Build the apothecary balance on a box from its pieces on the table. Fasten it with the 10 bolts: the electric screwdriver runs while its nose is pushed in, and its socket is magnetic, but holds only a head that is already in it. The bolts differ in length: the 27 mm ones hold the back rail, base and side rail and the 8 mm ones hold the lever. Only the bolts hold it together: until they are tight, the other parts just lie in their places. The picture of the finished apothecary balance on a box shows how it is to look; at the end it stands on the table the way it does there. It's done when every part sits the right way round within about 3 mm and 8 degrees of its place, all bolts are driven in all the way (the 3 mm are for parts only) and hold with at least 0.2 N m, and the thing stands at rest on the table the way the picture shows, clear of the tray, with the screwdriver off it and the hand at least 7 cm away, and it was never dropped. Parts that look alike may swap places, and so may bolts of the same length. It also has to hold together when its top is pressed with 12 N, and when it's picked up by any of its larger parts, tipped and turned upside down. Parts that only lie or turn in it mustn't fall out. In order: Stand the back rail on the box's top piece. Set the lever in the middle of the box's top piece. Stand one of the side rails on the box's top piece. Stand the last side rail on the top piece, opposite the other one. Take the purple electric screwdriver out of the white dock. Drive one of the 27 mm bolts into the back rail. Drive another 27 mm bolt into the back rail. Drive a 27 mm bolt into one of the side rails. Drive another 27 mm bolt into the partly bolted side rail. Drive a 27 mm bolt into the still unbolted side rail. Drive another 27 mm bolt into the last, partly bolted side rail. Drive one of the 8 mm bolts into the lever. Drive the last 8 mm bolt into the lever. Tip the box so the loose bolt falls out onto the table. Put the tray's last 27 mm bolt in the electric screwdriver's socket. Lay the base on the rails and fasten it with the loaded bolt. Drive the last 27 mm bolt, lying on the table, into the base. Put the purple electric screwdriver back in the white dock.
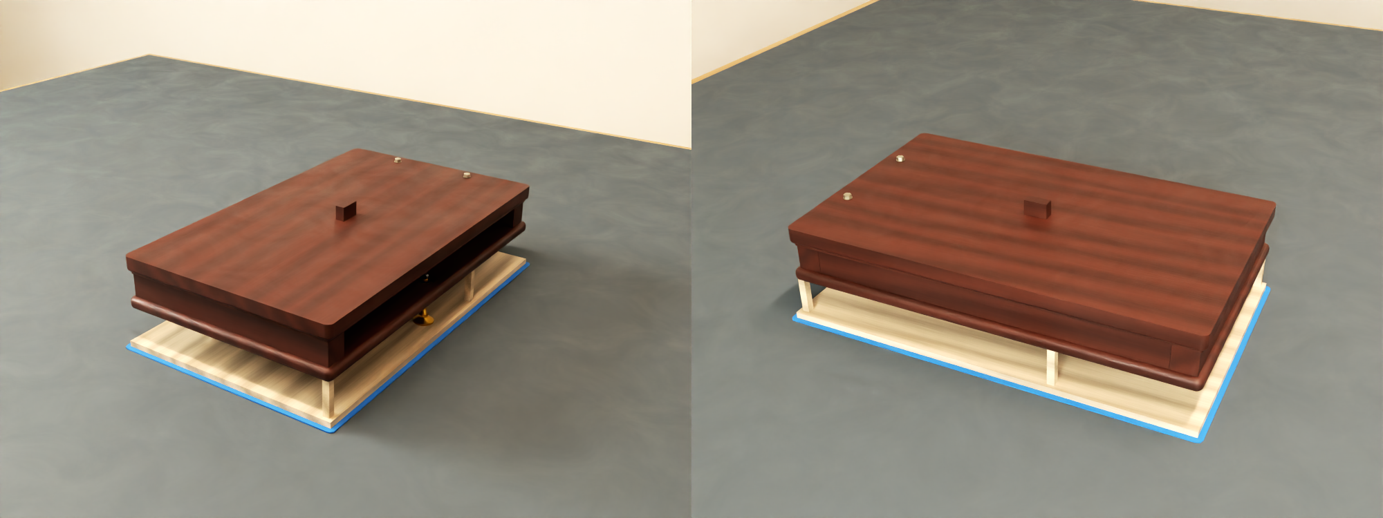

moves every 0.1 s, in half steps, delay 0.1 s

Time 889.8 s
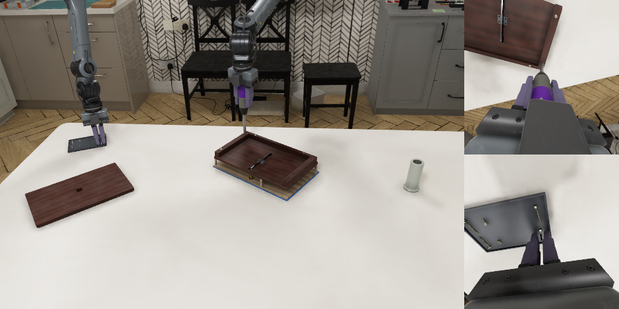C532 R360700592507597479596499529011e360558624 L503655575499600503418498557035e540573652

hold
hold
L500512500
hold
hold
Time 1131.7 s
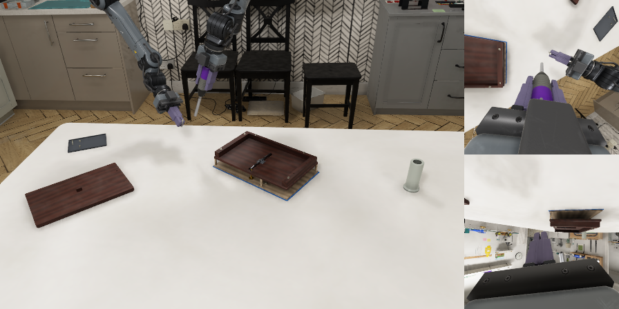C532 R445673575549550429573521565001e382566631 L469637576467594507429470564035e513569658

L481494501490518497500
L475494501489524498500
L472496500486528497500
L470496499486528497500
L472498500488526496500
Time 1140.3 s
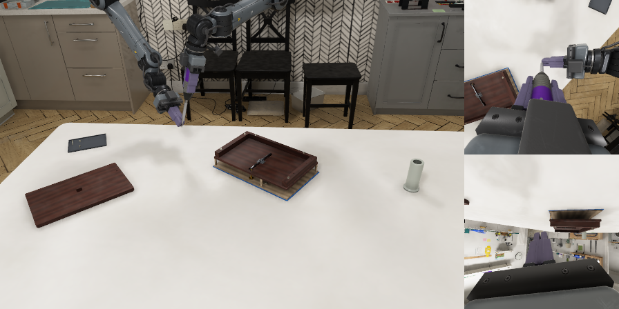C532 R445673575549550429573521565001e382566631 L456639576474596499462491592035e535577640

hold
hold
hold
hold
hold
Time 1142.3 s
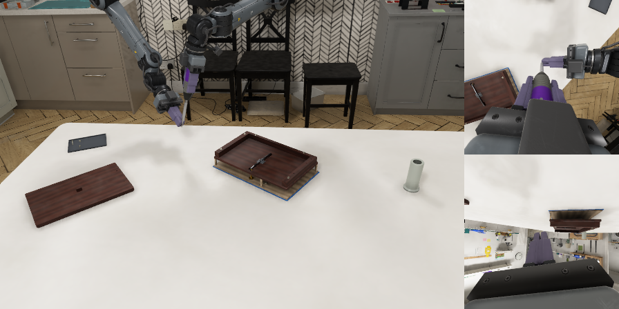C532 R445673575549550429573521565001e382566631 L456639576474597498462491592035e535577640

hold
hold
hold
hold
hold
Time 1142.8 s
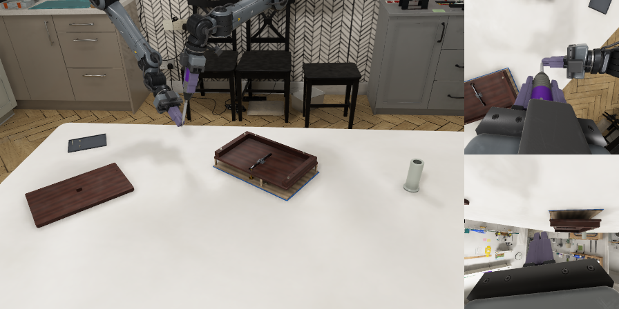C532 R445673575549550429573521565001e382566631 L456639576474596499462491592035e534577640

hold
hold
hold
hold
hold
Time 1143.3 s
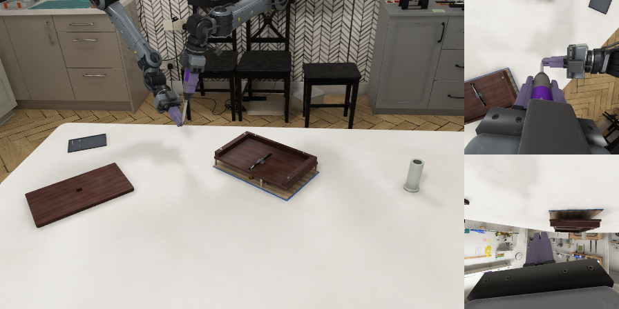C532 R445673575549550429573521565001e382566631 L456639576474596499462491592035e534577641

hold
hold
hold
hold
hold
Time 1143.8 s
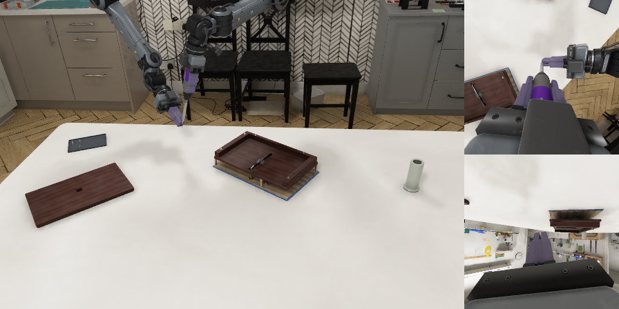C532 R445673575549550429573521565001e382566631 L456639576474596499462491592035e534577640

hold
hold
hold
hold
hold
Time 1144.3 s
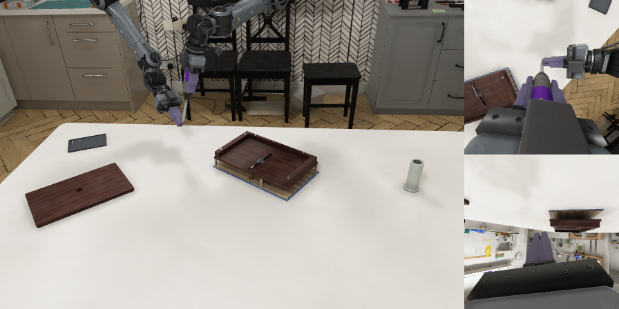C532 R445673575549550429573521565001e382566631 L456639576474597498462491592035e535577640

hold
hold
hold
hold
hold
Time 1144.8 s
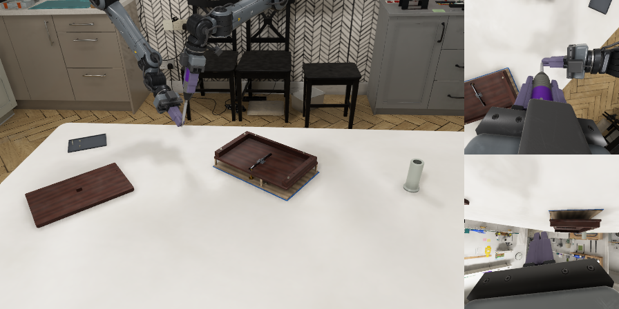C532 R445673575549550429573521565001e382566631 L456639576474596499462491592035e535577640

hold
hold
hold
hold
hold
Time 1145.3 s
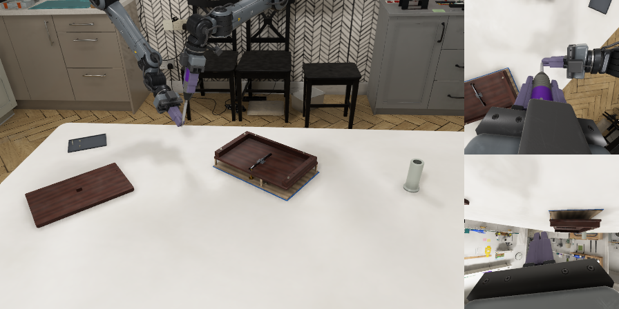C532 R445673575549550429573521565001e382566631 L456639576474596499462491592035e534577641

hold
hold
hold
hold
hold
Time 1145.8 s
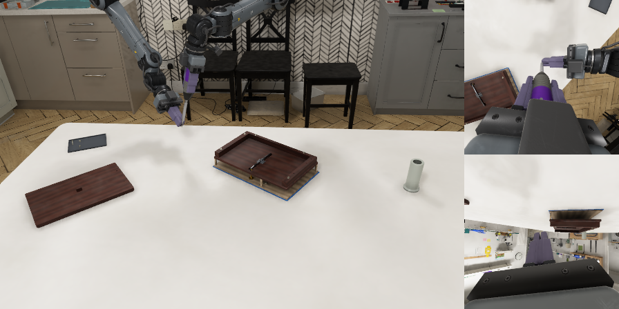C532 R445673575549550429573521565001e382566631 L456639576474596499462491592035e534577641

hold
hold
hold
hold
hold
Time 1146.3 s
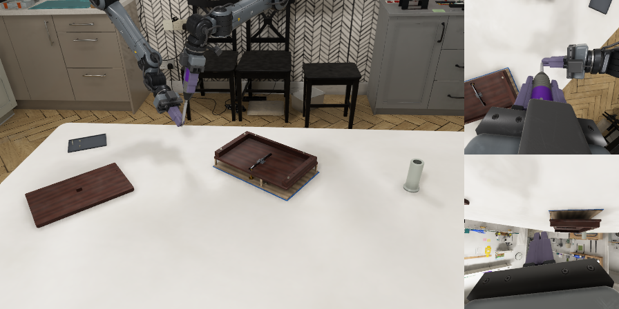C532 R445673575549550429573521565001e382566631 L456639576474596499462491592035e535577640

hold
hold
hold
hold
hold
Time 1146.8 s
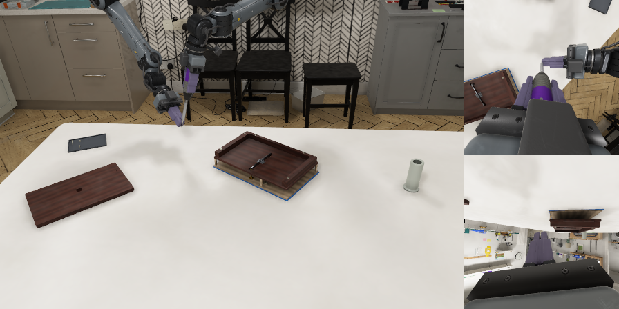C532 R445673575549550429573521565001e382566631 L456639576474597498462491592035e535577640

hold
hold
hold
hold
hold
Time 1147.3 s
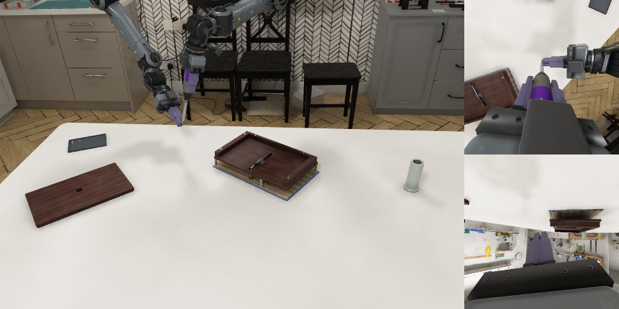C532 R445673575549550429573521565001e382566631 L456639576474596499462491592035e534577640

hold
hold
hold
hold
hold
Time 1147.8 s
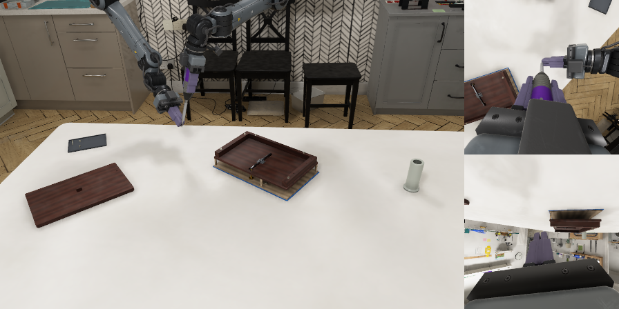C532 R445673575549550429573521565001e382566631 L456639576474596499462491592035e534577641

hold
hold
hold
hold
hold
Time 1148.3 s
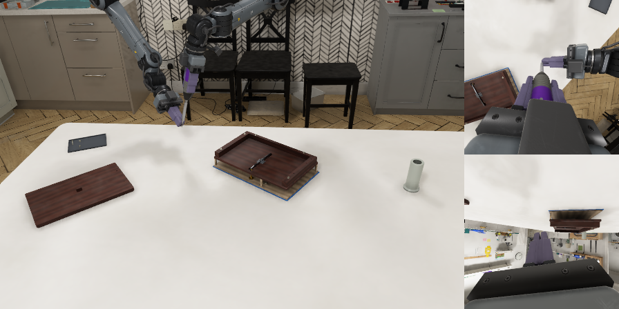C532 R445673575549550429573521565001e382566631 L456639576474596499462491592035e534577640

hold
hold
hold
hold
hold
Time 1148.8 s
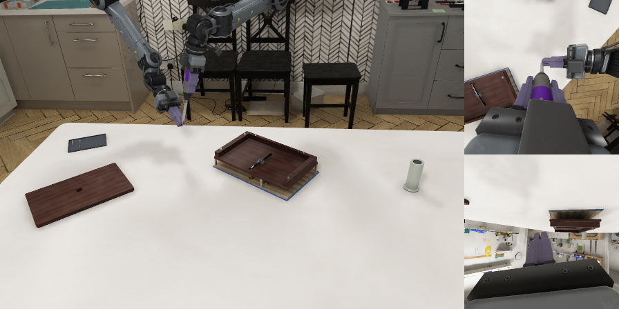C532 R445673575549550429573521565001e382566631 L456639576474597498462491592035e535577640

R500500500500500500514
R500500500500500500512
hold
hold
hold
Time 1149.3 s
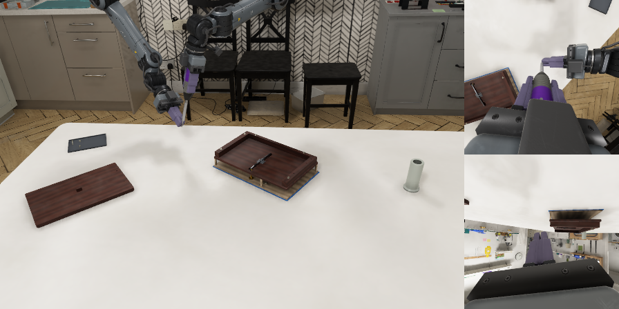C532 R445673575549550429573521565006e382566631 L456639576474597499462491592035e535577640

hold
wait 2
R499498503
R494494507 L502498499
R486490514 L503500497
R474490516503502501500 L513500490
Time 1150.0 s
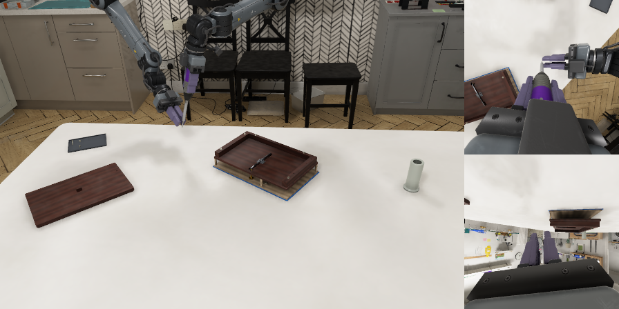C532 R445672576549550429573521565013e381566632 L456639576474597499462491592035e535577640

R462492517505504502500 L530500484499500498500
R448498516510506503500 L551502476500500496500
R438506511513510501500e467480502 L569502467500500496500
R432512503516512502500 L581500464500500496500
R427518500517512504500 L589498465502500493500
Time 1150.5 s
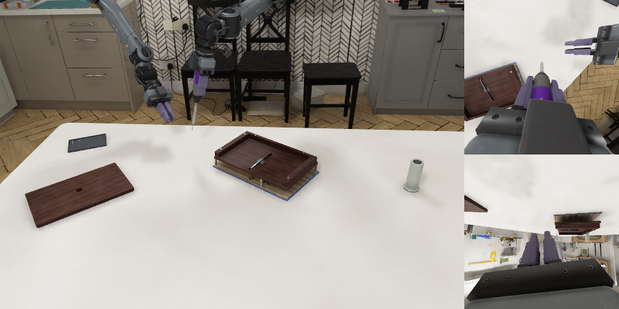C532 R433671580545556430576518563013e373561635 L467640571476597499462492592035e532576644

R427520500517512504500 L591496463501500491500
R427522500517514504500 L589498459501500491500
R425520499519514504500 L591500458502500493500
R423518500519512504500 L591500458500500494500
R421518501517512504500 L587500460500500494500
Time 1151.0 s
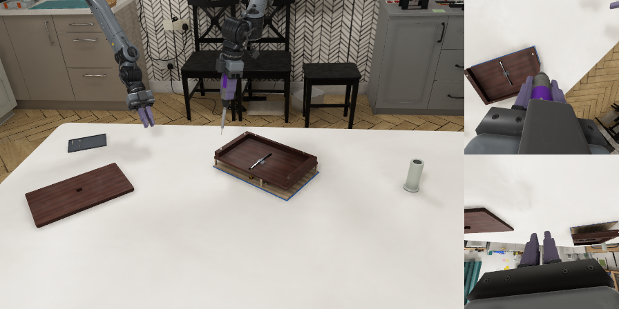C532 R413677580534569436583510555013e366556634 L492640560483598500461493592035e522575646

R426518503517512504500 L587500458502500493500
R428518502519512504500 L587498460502500493500
R427518500519512504503 L587496460501500491500
R429518500517514504500 L589496459501498491500
R430518502519514504500 L590498456500498494500
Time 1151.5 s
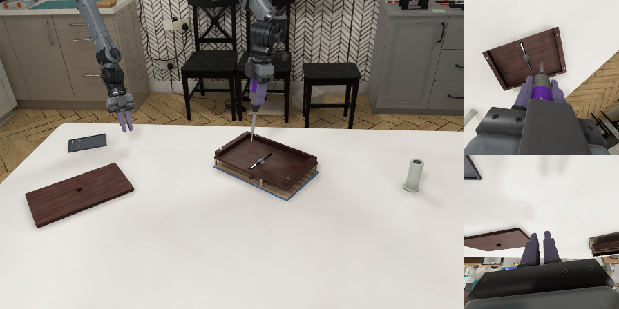C532 R391682581525580445588505547013e359552632 L516640549489599501461495592035e517577636

R430518502519512504500 L589500459500500494500
R428518502517512504495 L589500463501500491500
R429518504517512504500 L589500463501500491500
R428518507519512504500 L589500463500500494500
R426516503519512504505 L575502462500500496500
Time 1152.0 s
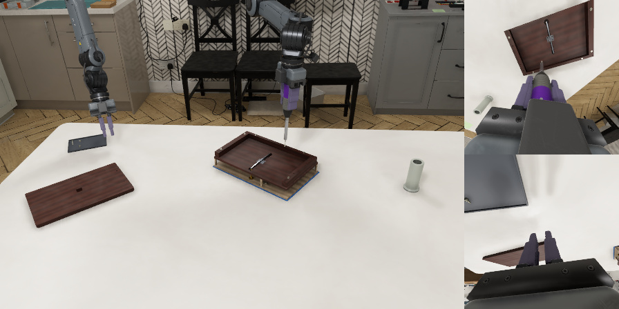C532 R372687582516589457593501536016e354551628 L541641538496600502460497592035e523579622

R427516505519512504500 L564508466500500496500
R428516507519512505500 L546514476500500496500
R427516505519514505500 L533518485500500496500
R433512505517512504500 L517518493
R446510504514510503500 L507514497
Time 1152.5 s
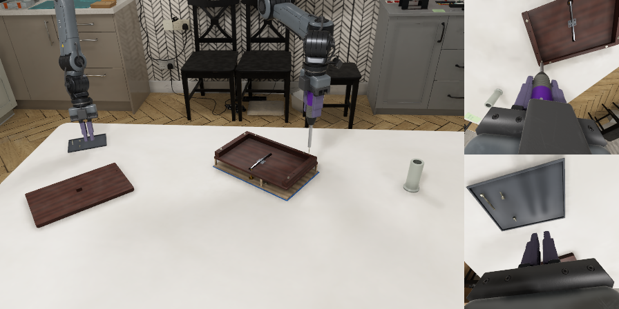C532 R351691584508596472597499524011e350551621 L557644531500600503460497592035e534579613

R461510504510508503500 L503510501
R472506500507504502500 L502506499
R486502501
hold
hold
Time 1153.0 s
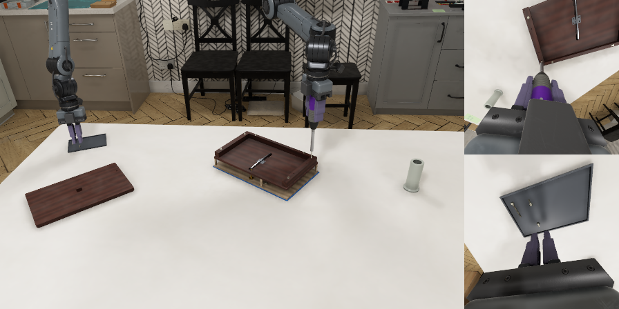C532 R341693584505598479598499518011e350552616 L558647530500600502460498592035e536579613

hold
hold
hold
hold
hold
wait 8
